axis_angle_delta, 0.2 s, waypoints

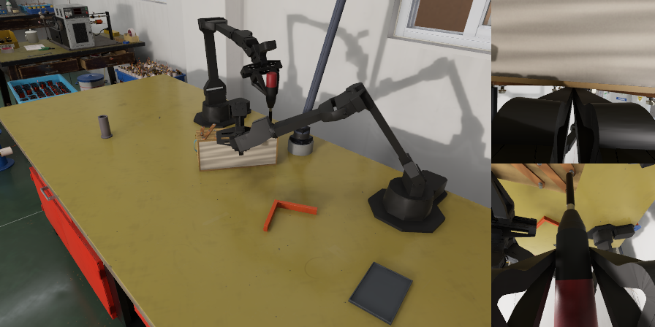R 156 -25 271, 15 73 -66, -98 22 1, 36. L 273 -65 135, -57 -76 -31, 80 -60 -1, 0. Camera 1002 781 664, -58 -64 -50, -74 67 1

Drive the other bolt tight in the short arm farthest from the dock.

right position: 0.0 0.0 0.0; gripper: 2.6
left position: 0.0 0.0 0.0; rotation: -0.05 -0.90 0.43 0.1
